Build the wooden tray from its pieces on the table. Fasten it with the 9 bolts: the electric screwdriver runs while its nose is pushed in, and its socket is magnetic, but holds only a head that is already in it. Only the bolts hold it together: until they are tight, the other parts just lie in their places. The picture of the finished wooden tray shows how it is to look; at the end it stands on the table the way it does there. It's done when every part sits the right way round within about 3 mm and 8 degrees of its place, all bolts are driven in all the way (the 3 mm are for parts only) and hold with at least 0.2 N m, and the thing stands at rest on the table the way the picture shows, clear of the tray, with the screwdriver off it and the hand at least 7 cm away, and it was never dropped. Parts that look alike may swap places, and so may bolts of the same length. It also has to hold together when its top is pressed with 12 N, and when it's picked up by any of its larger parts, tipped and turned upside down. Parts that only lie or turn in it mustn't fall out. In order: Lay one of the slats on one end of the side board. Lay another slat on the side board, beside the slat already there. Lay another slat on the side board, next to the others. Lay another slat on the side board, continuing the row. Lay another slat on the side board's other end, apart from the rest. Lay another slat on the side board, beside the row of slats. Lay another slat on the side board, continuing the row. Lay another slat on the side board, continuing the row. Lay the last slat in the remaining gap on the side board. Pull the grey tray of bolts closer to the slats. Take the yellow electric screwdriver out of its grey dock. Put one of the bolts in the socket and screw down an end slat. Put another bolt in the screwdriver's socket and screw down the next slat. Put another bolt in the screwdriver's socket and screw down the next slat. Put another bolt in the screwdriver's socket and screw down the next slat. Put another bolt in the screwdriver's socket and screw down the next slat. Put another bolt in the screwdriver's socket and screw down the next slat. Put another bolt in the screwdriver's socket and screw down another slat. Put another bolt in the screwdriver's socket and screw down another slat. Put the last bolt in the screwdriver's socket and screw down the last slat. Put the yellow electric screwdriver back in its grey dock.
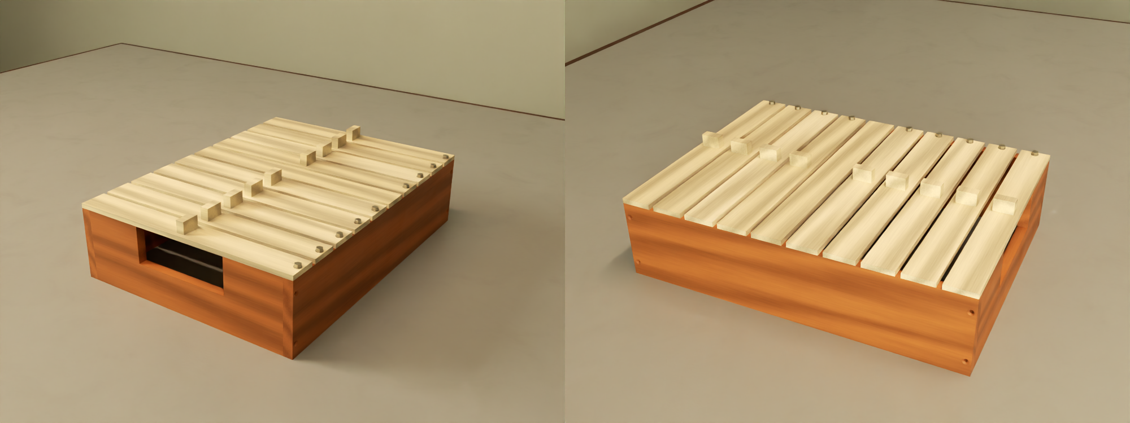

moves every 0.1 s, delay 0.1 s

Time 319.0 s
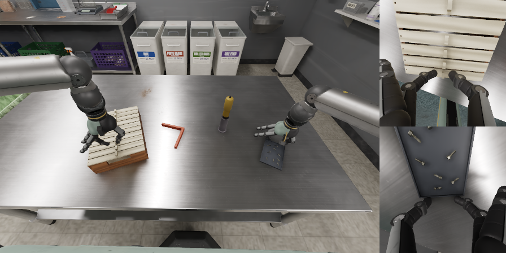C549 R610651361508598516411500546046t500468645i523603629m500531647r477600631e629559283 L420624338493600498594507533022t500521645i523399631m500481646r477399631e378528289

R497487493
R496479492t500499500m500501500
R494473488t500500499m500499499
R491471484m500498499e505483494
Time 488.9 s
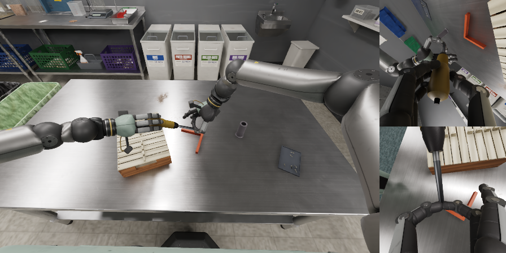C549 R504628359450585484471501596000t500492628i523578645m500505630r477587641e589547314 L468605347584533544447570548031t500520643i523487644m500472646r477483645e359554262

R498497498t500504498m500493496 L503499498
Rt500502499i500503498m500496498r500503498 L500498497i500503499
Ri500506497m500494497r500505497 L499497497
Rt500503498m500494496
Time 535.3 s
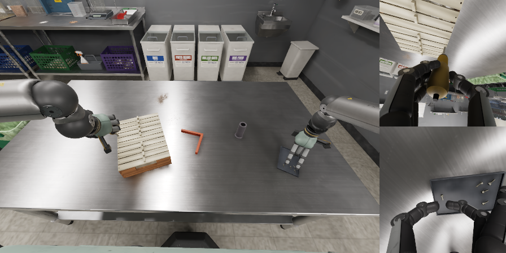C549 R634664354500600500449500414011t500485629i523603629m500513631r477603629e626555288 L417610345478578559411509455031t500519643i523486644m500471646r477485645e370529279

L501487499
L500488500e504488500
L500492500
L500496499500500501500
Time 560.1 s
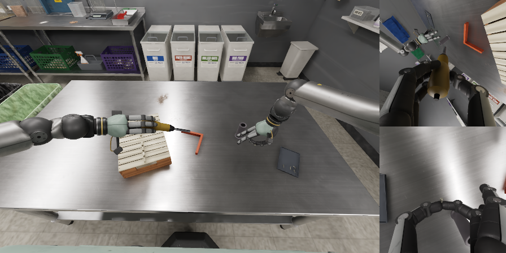C549 R575649356477597493407480531000t500491629i523579645m500505630r477584643e618556297 L463604344586537535449572547031t500520644i523487644m500472646r477486645e358551259

R450484501493518505500e483499514
R451483502493518505500 Le501499503
R452485502492518504500
R453488501492518504500e480502514
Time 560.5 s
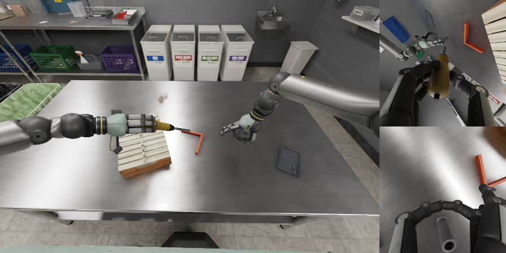C549 R553642357468594490421480558000t500491629i523578645m500505630r477584643e611556303 L463603344586537535449572548031t500520644i523487644m500472646r477486645e358550258

R452486501492518505500e480495514 Le501500503
R452487500491517504500
R452487501491517504500
R454487503491517504500m500492496
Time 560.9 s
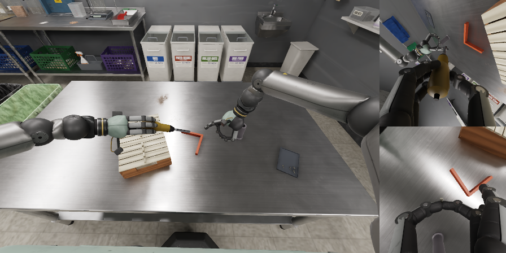C549 R532638358460591487440485578000t500491629i523578645m500505630r477584643e602558308 L463606343586537535449572547031t500520644i523487644m500472646r477486645e358552258

R456486502491516504500
R458486500491515503500e478502511
R462487500492514503500 Le501500503
R468489500493511503500e481503508
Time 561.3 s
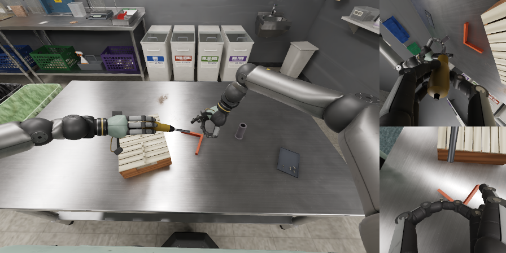C549 R512631359453587485461495592000t500491629i523578645m500505631r477584643e593556313 L463604343586537535449572547031t500520644i523487644m500472646r477486645e358551258

R478492501495508502500 Le501495504
R489499499497505501500
R496496500 Lt500472487
R500500498
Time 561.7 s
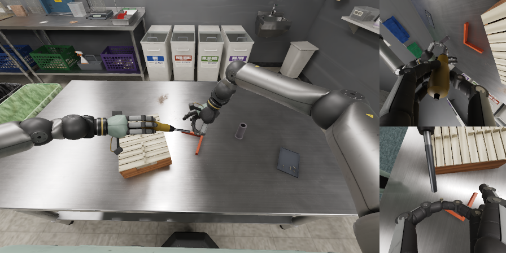C549 R504630359449585484471500596000t500491629i523578645m500505631r477584643e589559314 L463605344586537535449572548031t500520644i523487644m500472646r477486645e358552258

Rt500506496
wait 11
Lm500531488
hold
hold
hold
hold
L501498499
L501499501
L502500504
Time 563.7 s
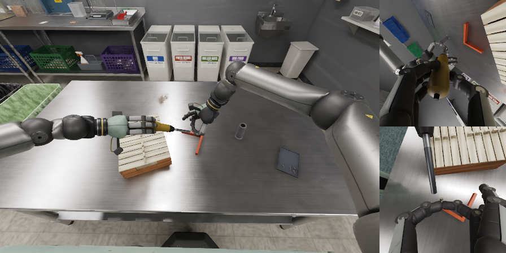C549 R504630359449585485471500596000t500491629i523578645m500505631r477584643e589559314 L463605344586537535449572548031t500520644i523487644m500472646r477486645e358552259

L503500506
L503500507
L503501505
R501498498 L504501502
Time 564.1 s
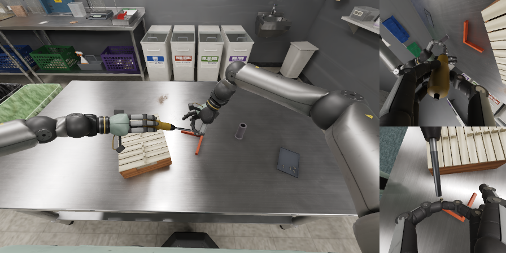C549 R504630359449585485471500596000t500491629i523578645m500505631r477584643e589559314 L464606347586537535449572548031t500520644i523487644m500472646r477486645e359552262

L505501500
L505501499
L505501499
L506501500
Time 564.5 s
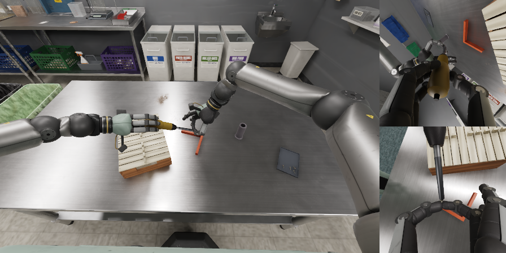C549 R504630359449585485471500596000t500491629i523578645m500505631r477584643e589559314 L465607347586537535449572548031t500520644i523487644m500472646r477486645e360552263

L506502501
L506502500
L506502500
L506502499
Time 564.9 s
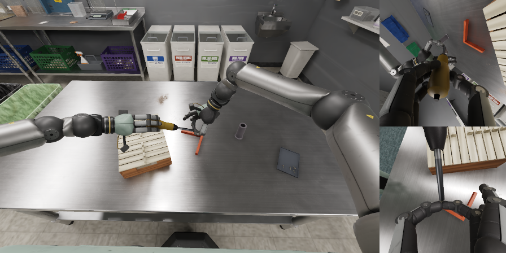C549 R505631359449585485471500596000t500491629i523578645m500505631r477584643e589559314 L466608348586537535449572548031t500520644i523487644m500472646r477486645e360552265

L505501499
hold
hold
hold
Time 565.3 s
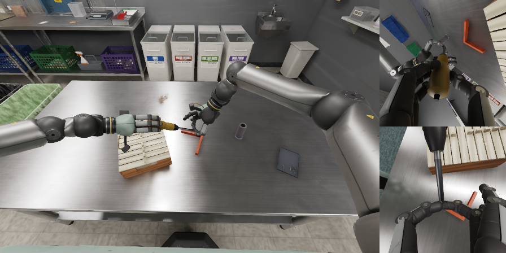C549 R505631359450585485471500596000t500491629i523578645m500505631r477584643e589559314 L467608348586537535449572548031t500520644i523487644m500472646r477486645e360553265

hold
L503500499
R497498498t500505497m500492495 L500499498
Rt500504497 L498497497t500472486
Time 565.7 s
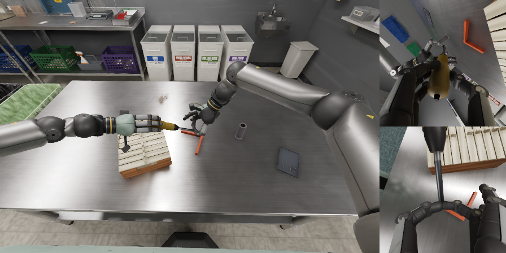C549 R505631359449585485471500596000t500492628i523578645m500505631r477584643e589559314 L467608348586537535449572548031t500520644i523487644m500472646r477486645e360553265

Rt500502498i500501500m500495496r500505497 L499497498
Rt500502499i500504498r500507495
Ri500506497r500508495
Rt500501499i500507496m500496497r500507495 Lm500531489
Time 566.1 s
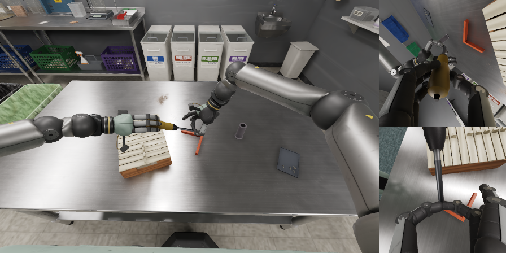C549 R504630359449585485471500596000t500492628i523580644m500504630r477587641e589559314 L466608348586537535449572548031t500520644i523487644m500472646r477486645e360552264

Ri500507496
R500498498r500505496
Ri500504498
hold
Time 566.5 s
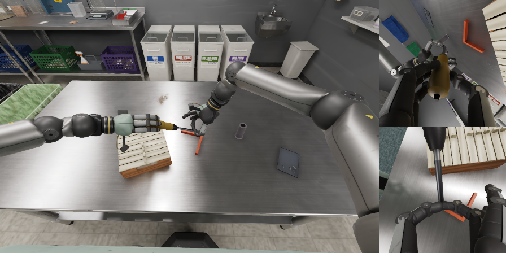C549 R504630359449585485471500596000t500492628i523589639m500504630r477590639e589559314 L466608348586537535449572548031t500520644i523487644m500472646r477486645e360552264

hold
Rr500505496
hold
hold
hold
hold
hold
hold
hold
hold
Rt500501500
Rm500495497
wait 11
Rm500495496
hold
hold
hold
hold
hold
Rm500496497r500504497
Rm500498499r500502499 L501499498
Rt500499500m500501500r500500501 L501498498
hold
Rm500501500 L500497499
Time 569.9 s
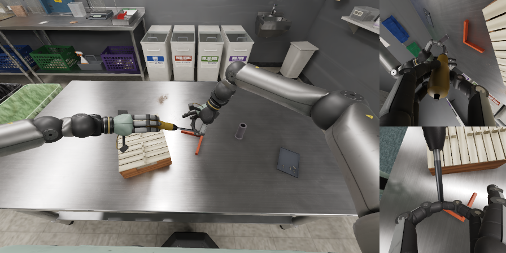C549 R504630359449585485471500596000t500491628i523590639m500505630r477590639e589559314 L466607347586537535449572548031t500520644i523487644m500472646r477486645e360552264

R501499499t500498500m500502500 L498497498
R503500499t500497500m500503500 L496496498
R506502500t500493500i500503498m500508500r500504497 L494494497
R508503500t500495500i500508494r500506495 L493492496r500507497
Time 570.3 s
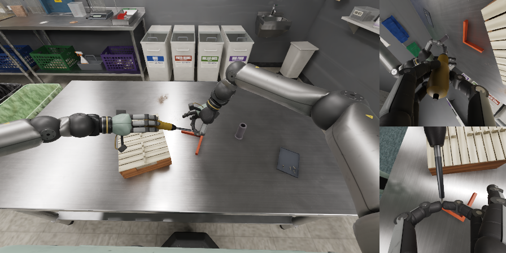C549 R505631359449585485470500596002t500488628i523590639m500508630r477589640e589559314 L464606347586537535449572547031t500520644i523487644m500471646r477486645e359552262

R509503499502497500500i500510493r500505496 L494492497501500501500
R510502497504493500500i500509493r500511492 L498492498501501504500
R518503495509485500500i500506495r500510492 L499490499501501508500
R527505492514477501500r500508494 L499487500502501512500
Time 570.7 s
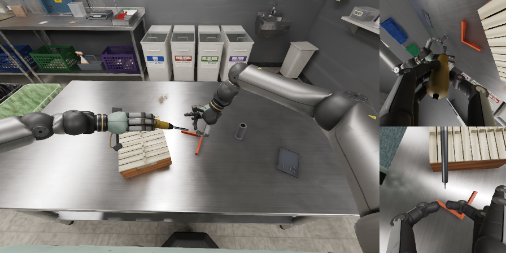C549 R510632359451586485459493591010t500485628i523600632m500513631r477595636e592558313 L462604347584542535445568549031t500519644i523487644m500471646r477486645e359551260

R534506490518470501500i500504496 L496484501503501516500
R538507488520465501500i500504496r500504497 L494483501504502520500
R539507488520463501500r500504496 L491483502503502521500
R539508488519463501500r500504496e521487489 L488484503502503522500e509476519
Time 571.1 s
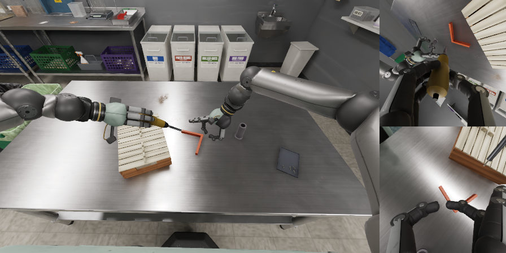C549 R525636355457589487422471556011t500485628i523600632m500513631r477599632e603555308 L458598348570562536430548553031t500519644i523487644m500471646r477486645e360545263

R539509489518463500500 L487487504502504522500
R540509488518461500500 L486489505502504522500
R539509487518461500500 L486492504501504522500
R540508486518460500500 L486493505500504521500
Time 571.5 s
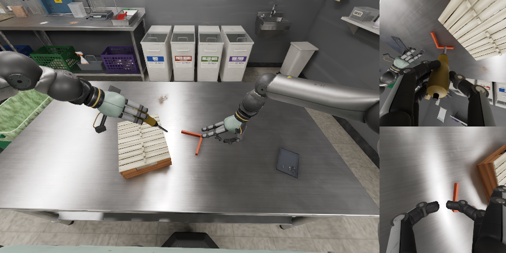C549 R542641350463592489407463496011t500485628i523600632m500513631r477599633e612551302 L452595350549581534422523558031t500519644i523487644m500471646r477486645e364536271

R540508486516460499500e516488487 L487496505499505520500e520474524
R540508487516459499500 L486497505499505520500
R540507489515458499500 L486499505498506520500
R541508490514457498500 L486502504497506521500
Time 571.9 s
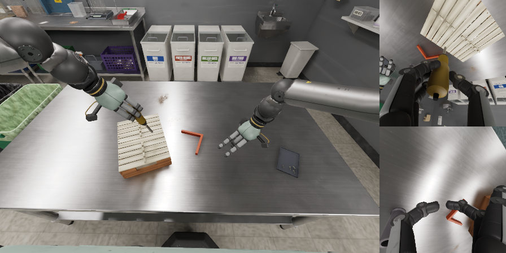C549 R559644345470595491428472436011t500485628i523600632m500513631r477599633e620546295 L445594352526592529424501564030t500519644i523487644m500471646r477486645e372525281

R541509490514456498500 L487505504496506521500e532471525
R542510488513456498500 L486507505496507521500e536469524
R541509487512458498500 L488508504496507521500e540470523
R541507487511457498500e514500483 L489510503495507521500e544475524
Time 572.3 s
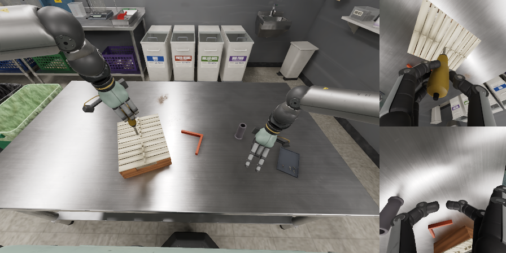C549 R577648341478597493482489402011t500485628i523600632m500513631r477599633e626543288 L438598354499598522433483572030t500519644i523487644m500471646r477486645e386513290

R541507487510457498500 L491512502494506520500e545482525
R541507489510457497500e513507483 L493514501494506518500e546485523
R539507489509457497500 L496515501495505514500
R538508487508457496500e511508484 L498514500496504511500e531498517
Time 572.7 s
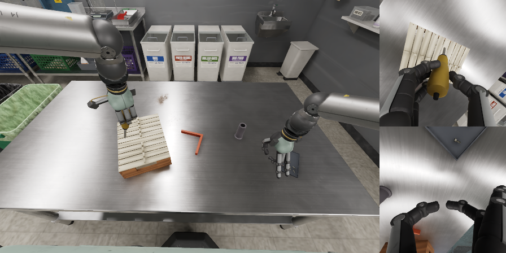C549 R594652336485599496544503410011t500485628i523600632m500513631r477599633e632545279 L435604356475596514446474580030t500519644i523487644m500471646r477486645e403506299

R537508488507458496500 L498511499498502506500
R537509488506459496500e509509484 L499507498499501503500
R538508487505459496500 L498503498e506503504
R537506487504459496500e508504485
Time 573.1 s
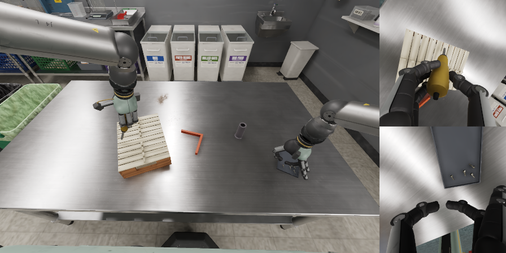C549 R612655331492600498588506454011t500485628i523600632m500513631r477599633e637547271 L434607355469594512449473582030t500519644i523487644m500471646r477486645e408507302

R535506489504461496500
R533511489503464496500
R525512493502473496500
R515514495501483497500
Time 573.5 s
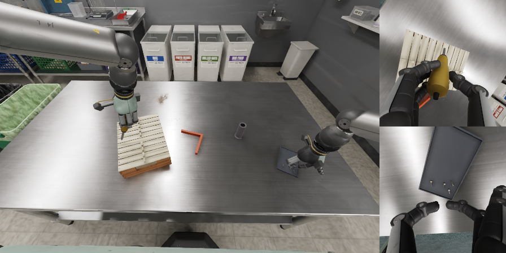C549 R625660328499600500600501503011t500485628i523600632m500513631r477599633e639549266 L434608356469594512449472582030t500519644i523487644m500471646r477486645e408507302

R506513497500491499500 L499499499
R501510499
hold
R498501499
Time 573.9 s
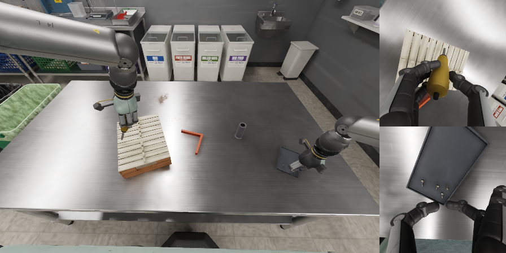C549 R627665327499600499599501511011t500485628i523600632m500513631r477599633e639550267 L434608356469594512449473582030t500519644i523487644m500471646r477486645e408507302

hold
hold
hold
hold
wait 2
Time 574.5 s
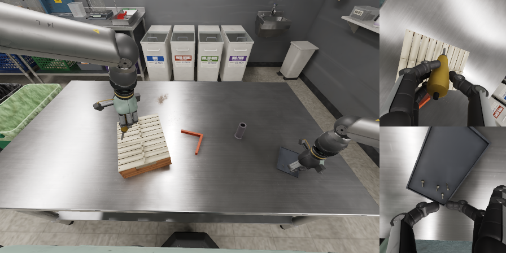C549 R627665327499600500599501511011t500485628i523600632m500513631r477599633e639550267 L434608356469594512449472582030t500519644i523487644m500471646r477486645e408507302

hold
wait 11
L497498498
L494497497
L493497497
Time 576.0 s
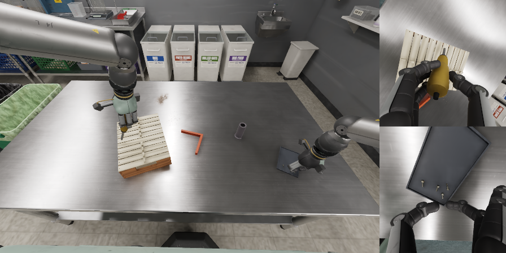C549 R627665327499600500599501511011t500485628i523600632m500513631r477599633e639550267 L433607355469594512449472582030t500519644i523487644m500471646r477486645e407507302

L494499498
L495501499
L496503499
L497503499
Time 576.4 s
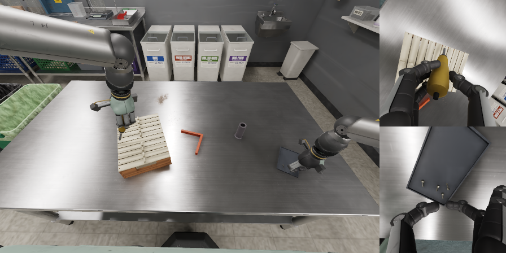C549 R627665327499600500599501511011t500485628i523600632m500513631r477599633e639550267 L431608355469594512449473582030t500519644i523487644m500471646r477486645e406507301

L498502499
L498501499r500506498
L498500499
L498500499i500507497
